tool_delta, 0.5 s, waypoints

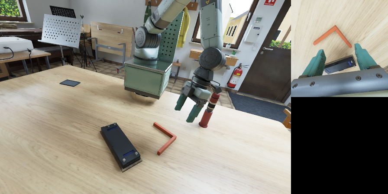R 194 300 437, -22 97 -10, 36 -2 -93, 72. Camera 458, 6 49 87, 99 -12 0

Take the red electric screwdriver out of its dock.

R664453389494524447500
